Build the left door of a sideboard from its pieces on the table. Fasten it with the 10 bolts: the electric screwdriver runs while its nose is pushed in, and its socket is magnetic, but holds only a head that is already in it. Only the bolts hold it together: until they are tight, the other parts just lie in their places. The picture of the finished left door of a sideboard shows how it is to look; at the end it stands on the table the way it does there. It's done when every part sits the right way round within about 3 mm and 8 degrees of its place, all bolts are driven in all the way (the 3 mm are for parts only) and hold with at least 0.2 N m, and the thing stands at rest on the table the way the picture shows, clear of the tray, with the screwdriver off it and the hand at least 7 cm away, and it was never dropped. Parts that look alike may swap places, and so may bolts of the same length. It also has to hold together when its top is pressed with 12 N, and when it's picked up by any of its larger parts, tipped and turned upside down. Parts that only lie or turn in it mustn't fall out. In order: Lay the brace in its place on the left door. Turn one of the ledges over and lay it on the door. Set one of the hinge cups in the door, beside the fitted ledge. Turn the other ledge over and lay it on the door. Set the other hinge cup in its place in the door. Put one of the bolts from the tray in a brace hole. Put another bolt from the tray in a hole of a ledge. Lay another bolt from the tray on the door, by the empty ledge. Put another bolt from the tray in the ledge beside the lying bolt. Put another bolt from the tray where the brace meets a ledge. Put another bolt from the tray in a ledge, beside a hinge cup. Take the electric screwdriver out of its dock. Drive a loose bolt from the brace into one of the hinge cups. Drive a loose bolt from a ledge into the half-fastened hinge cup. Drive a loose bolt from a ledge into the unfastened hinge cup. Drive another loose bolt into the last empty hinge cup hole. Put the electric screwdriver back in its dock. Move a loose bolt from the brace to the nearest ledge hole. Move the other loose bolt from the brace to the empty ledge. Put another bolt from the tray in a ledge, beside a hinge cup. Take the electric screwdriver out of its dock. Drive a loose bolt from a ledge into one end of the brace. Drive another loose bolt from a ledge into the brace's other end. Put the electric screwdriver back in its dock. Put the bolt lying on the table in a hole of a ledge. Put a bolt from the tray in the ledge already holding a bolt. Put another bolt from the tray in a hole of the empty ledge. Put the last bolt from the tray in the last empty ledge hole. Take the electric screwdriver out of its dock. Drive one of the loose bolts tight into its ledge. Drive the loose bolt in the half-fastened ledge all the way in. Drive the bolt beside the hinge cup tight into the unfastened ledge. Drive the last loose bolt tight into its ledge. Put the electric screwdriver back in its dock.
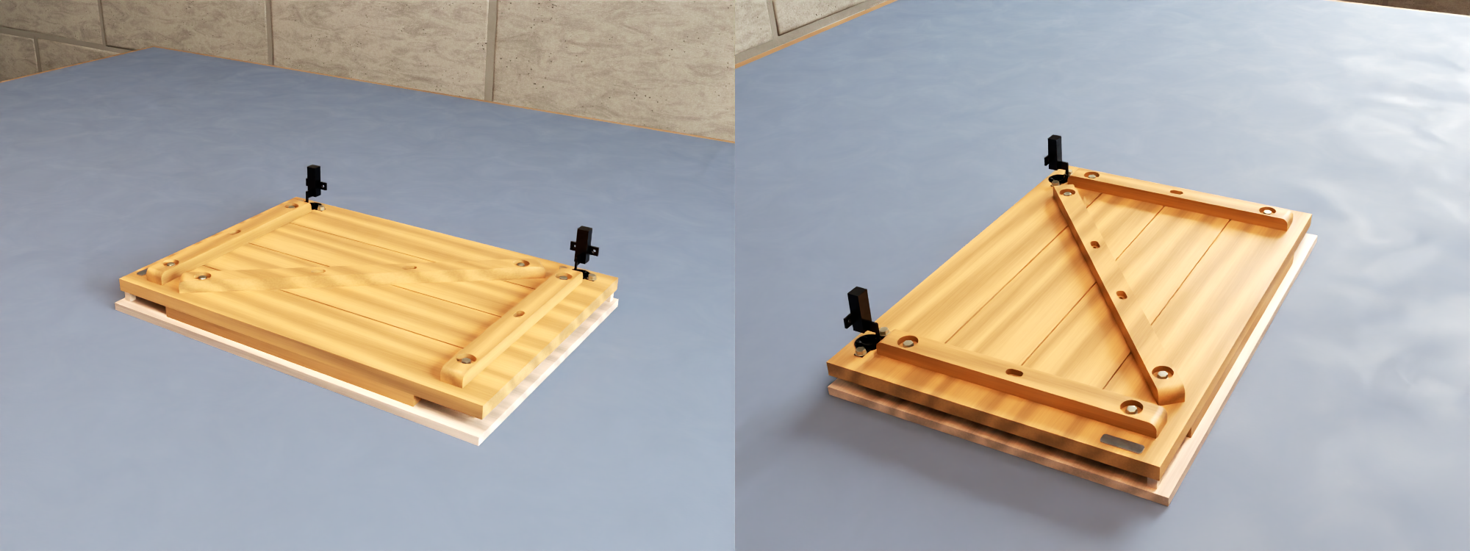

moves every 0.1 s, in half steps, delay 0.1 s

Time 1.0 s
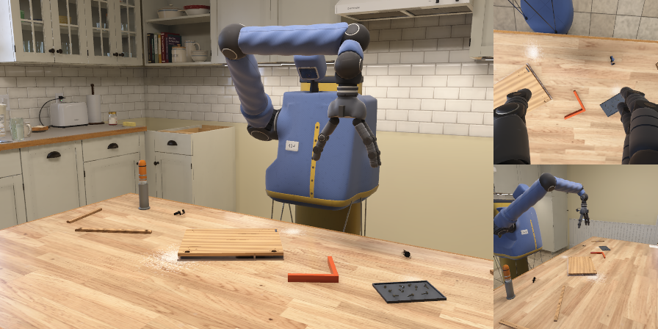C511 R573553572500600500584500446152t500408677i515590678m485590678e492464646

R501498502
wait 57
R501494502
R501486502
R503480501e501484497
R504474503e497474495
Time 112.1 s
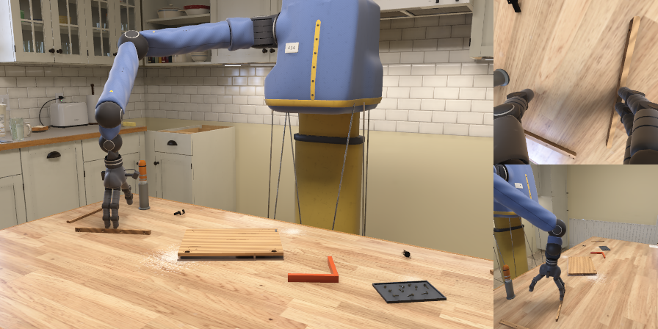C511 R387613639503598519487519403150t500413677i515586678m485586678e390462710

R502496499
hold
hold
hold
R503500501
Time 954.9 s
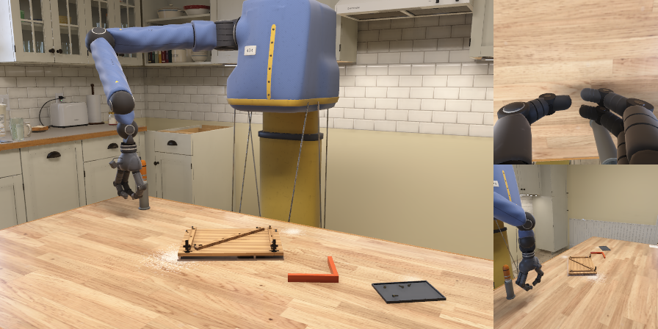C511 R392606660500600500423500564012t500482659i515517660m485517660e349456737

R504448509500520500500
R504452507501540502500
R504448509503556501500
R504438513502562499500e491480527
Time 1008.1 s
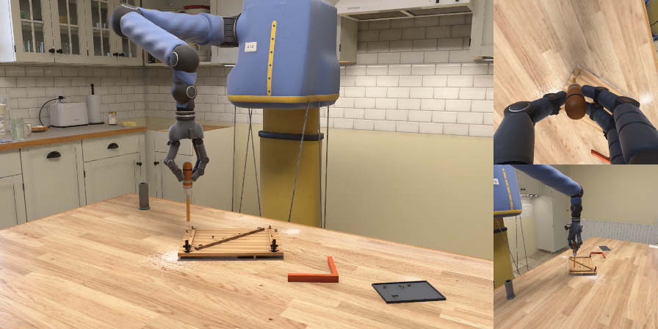C511 R454572598501600503588497547019t500475675i515518677m485514676e394443676

hold
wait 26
R501498502
R496504511
R492510520
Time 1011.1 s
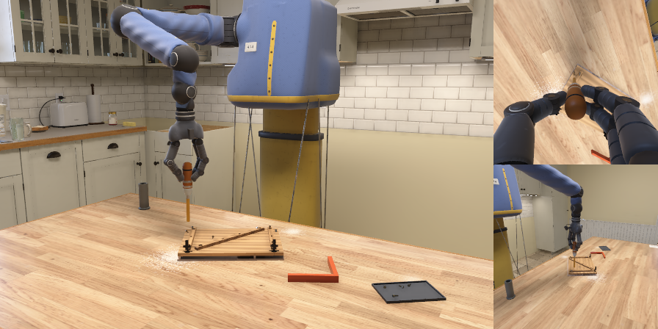C511 R453572598501600503588497547018t500475675i515518677m485514676e394443676

R490516520499500498500
R491520518
R496524511
R502520504
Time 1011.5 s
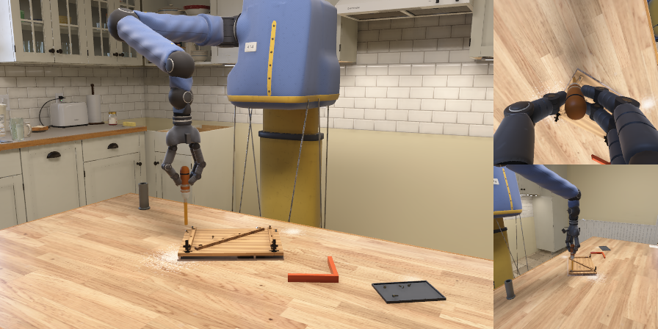C511 R451577602502600503588497547018t500475675i515518677m485514676e390446679

hold
R504498500
hold
hold
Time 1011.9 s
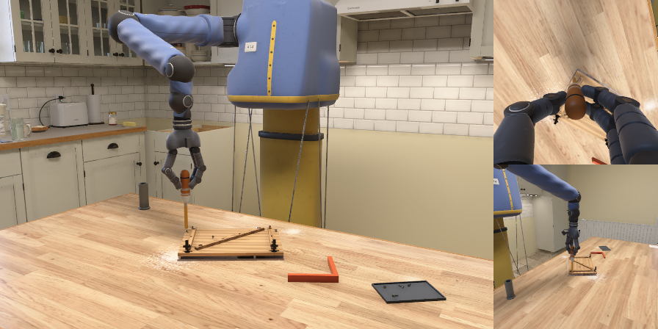C511 R451579602502600503588497547018t500475675i515518677m485514676e390448679

hold
hold
hold
R503496501
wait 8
Rm500487494
hold
Ri500481492
hold
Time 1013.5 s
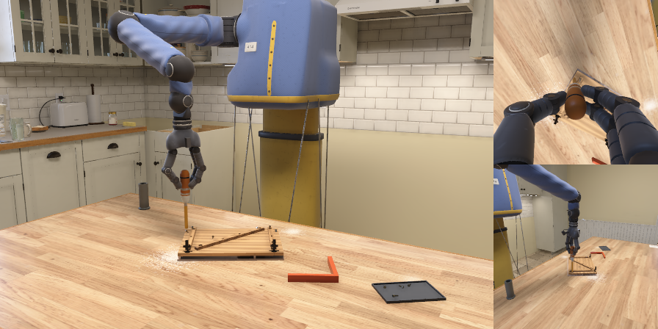C511 R451579602502600503588497547018t500475675i515518677m485514676e390448679

hold
hold
hold
hold
hold
hold
hold
hold
hold
hold
R504496503
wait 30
R502496504
hold
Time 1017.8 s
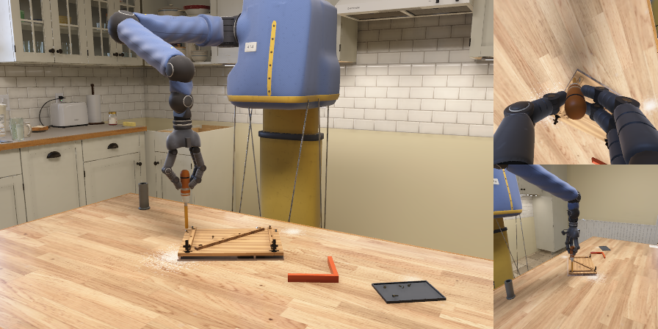C511 R451579603502600503588497547018t500475675i515518677m485514676e390448679

R503496501
hold
hold
hold
hold
hold
Rm500488495
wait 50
R503498501
R504500500
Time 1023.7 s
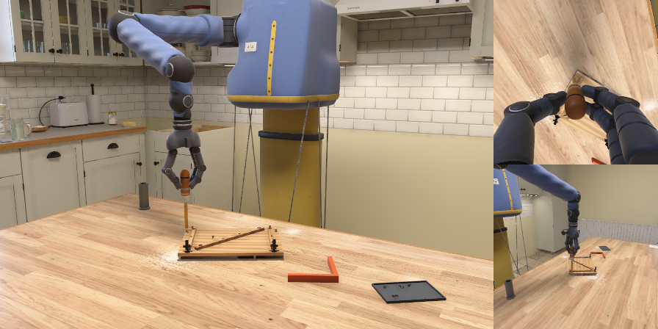C511 R451579603502600503588497547018t500475675i515518677m485514676e390448679

R503500501
R503500501
R503502501
R504502503
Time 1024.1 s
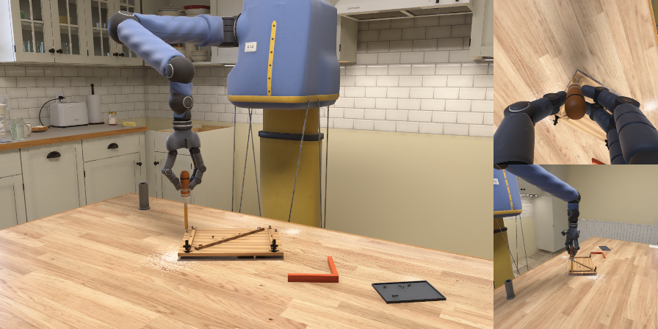C511 R451580603502600503588497547018t500475675i515518677m485514676e390449679

R503500501
R503502501
R503502501
R503502501
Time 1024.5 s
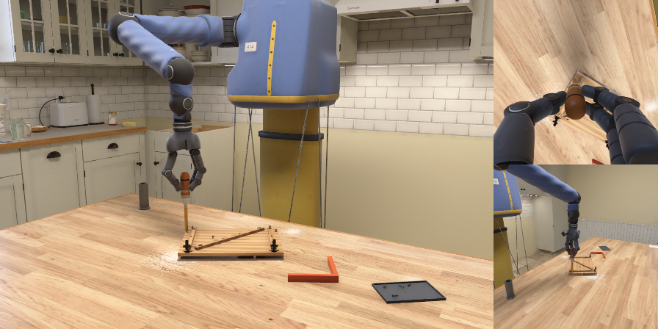C511 R451581603502600503588497547018t500475675i515518677m485514676e390450679

R503496501
hold
hold
hold
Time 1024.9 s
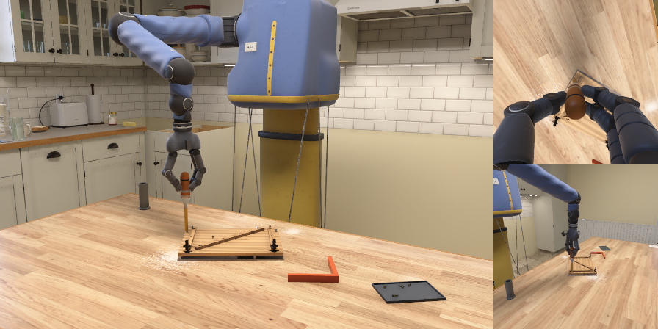C511 R451581603502600503588497547018t500475675i515518677m485514676e390450679

hold
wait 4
R503496505
R504496509
R503496512
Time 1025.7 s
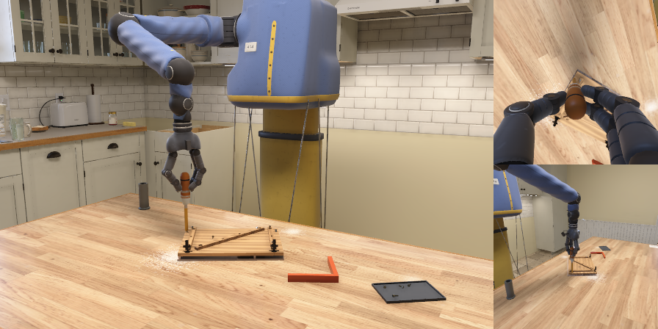C511 R451581603502600503588497547018t500475675i515518677m485514676e390450679

R503496512
R503498512
R503498512
R503498512
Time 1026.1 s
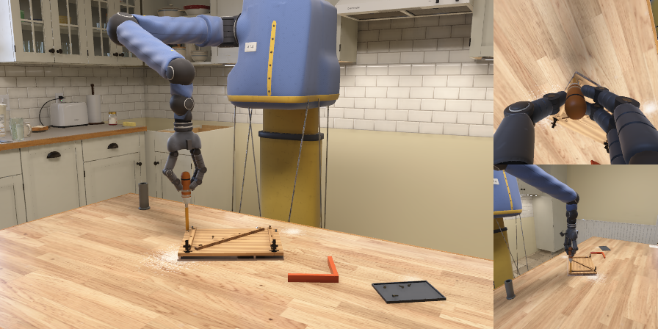C511 R451581605502600503588497547018t500475675i515518677m485514676e389450680

R503498512
R503496512
R503496512
R507498510
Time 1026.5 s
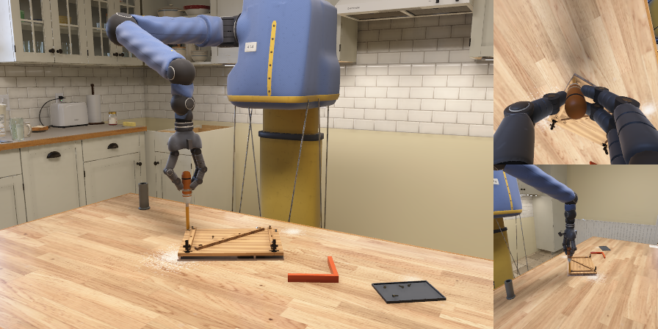C511 R451581607502600503588497547018t500475675i515518677m485514676e387450682

R512496505
R515496504
R514498502
R513498500
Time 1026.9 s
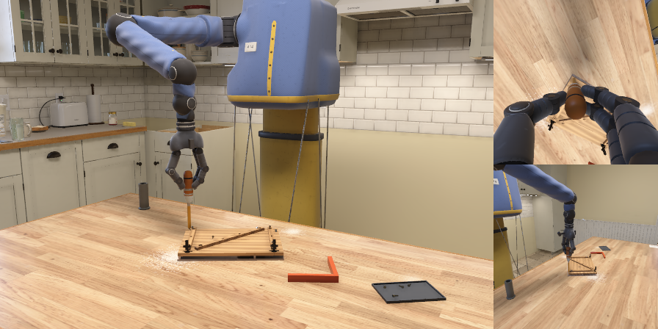C511 R453581609502600503588497547018t500475675i515518677m485514676e387450682

R513496500
R513496500
R513498500
R514498502
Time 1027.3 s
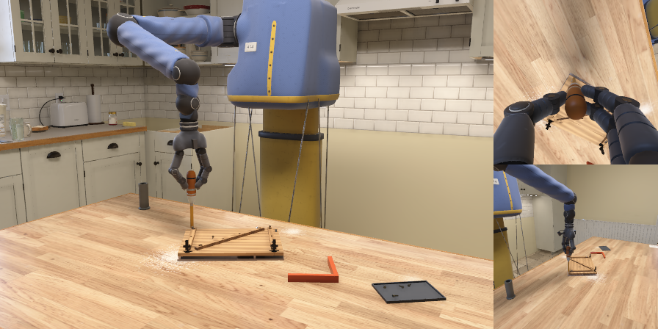C511 R455581609502600503588497547018t500475675i515518677m485514676e388450681

R514496502
R513496500
R515498499i500480491
R515496499
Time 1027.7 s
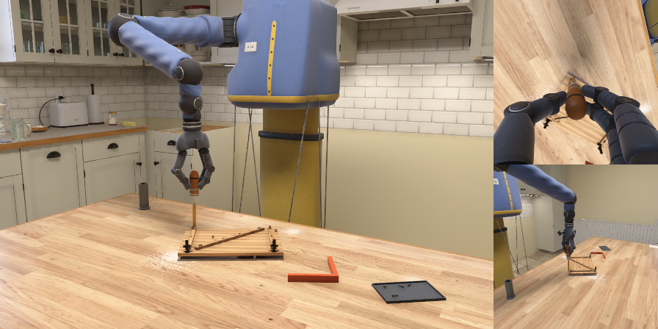C511 R458581609502600503588497547018t500475675i515518677m485514676e390451680

R513496500
R513496498
R513496498
R513496496
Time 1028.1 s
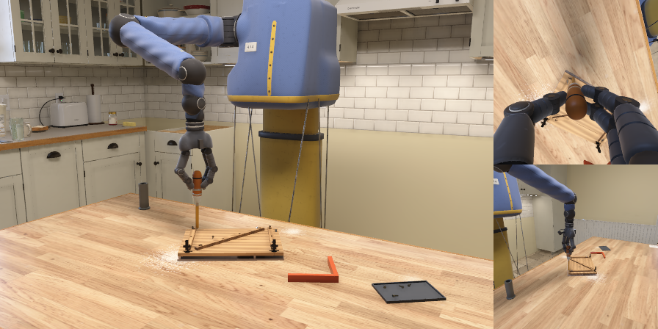C511 R460581609502600503588497547018t500475675i515518677m485514676e391451679

R513496494
R513498494
R512498497
R512496497
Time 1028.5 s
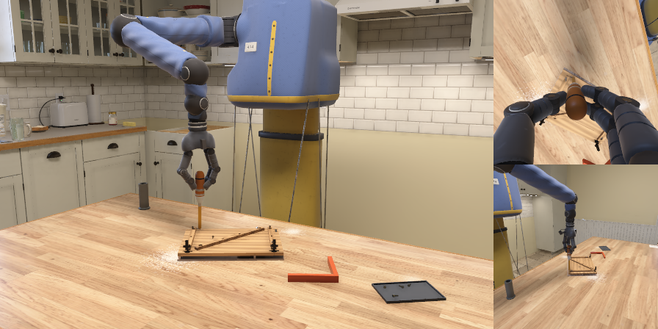C511 R462581608502600503588497547018t500475675i515518677m485514676e393452677

R513496496
R513498496
R513498496
R512498497
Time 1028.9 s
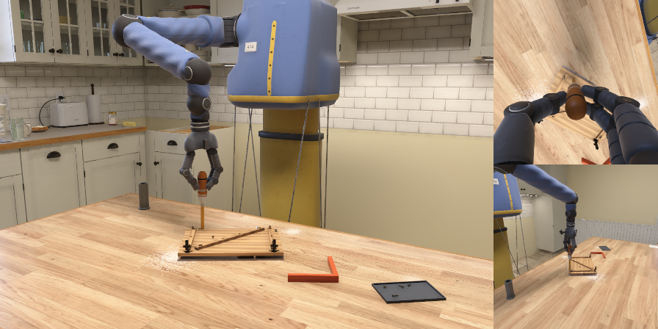C511 R464581607502600503588497547018t500475675i515518677m485514676e395452676

R511496495
R511496495
R513498496
R513498496
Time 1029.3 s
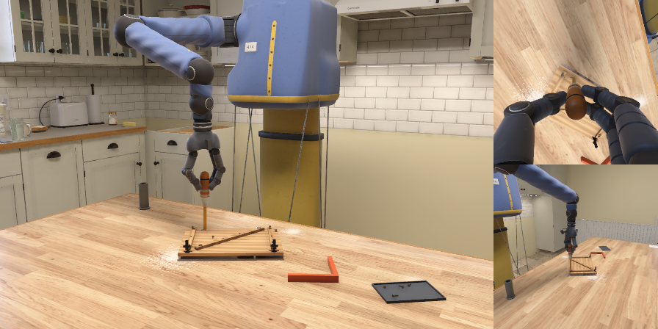C511 R467581605502600503588497547018t500475675i515518677m485514676e396452675

R513496496
R512496497
R512498497
R511498495
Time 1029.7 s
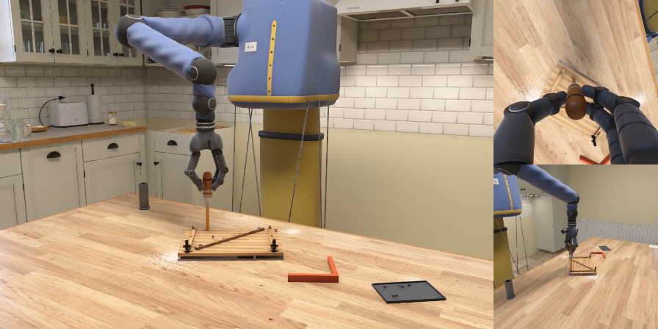C511 R469581604502600503588497547018t500475675i515518677m485514676e398453673

R512498497
R510498497
R508500498
hold
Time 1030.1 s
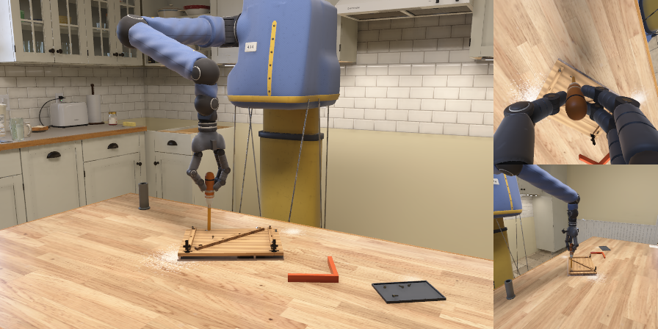C511 R471581603502600503588497547018t500475675i515518677m485514676e400453672

R503500501
R503502501
hold
R503496501
hold
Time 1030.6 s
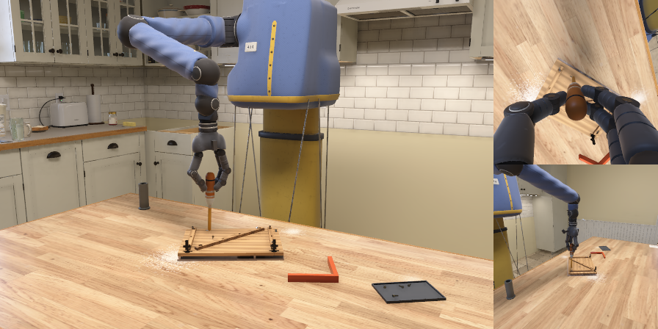C511 R471581603502600503588497547018t500475675i515518677m485514676e400453672

hold
hold
hold
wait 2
R503494501
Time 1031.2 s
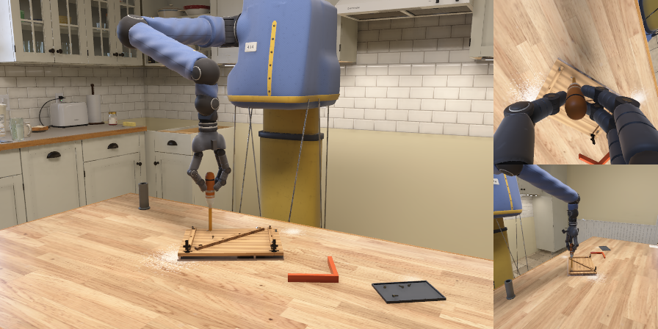C511 R471581603502600503588497547018t500475675i515518677m485514676e400453672

R503482501
R504468500
R504462500
R503464501e505466496
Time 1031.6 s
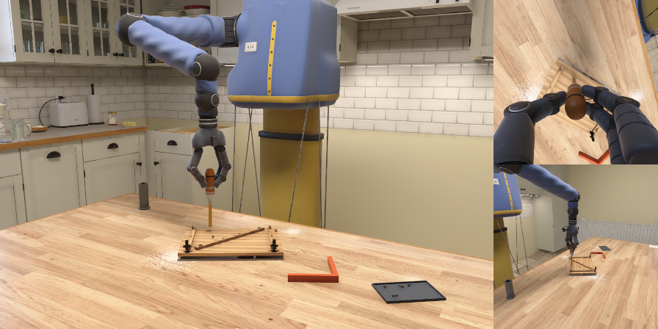C511 R471578603502600503588497547018t500475675i515518677m485514676e399451672

R503478501
hold
hold
hold
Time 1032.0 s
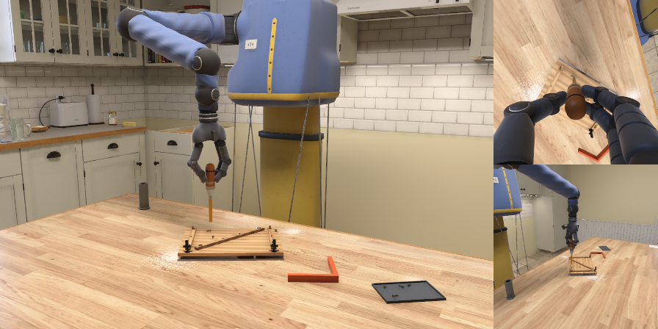C511 R471574603502600503588497547018t500475675i515518677m485514676e400446672

hold
hold
hold
hold
R503496501
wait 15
Rm500487495
hold
hold
hold
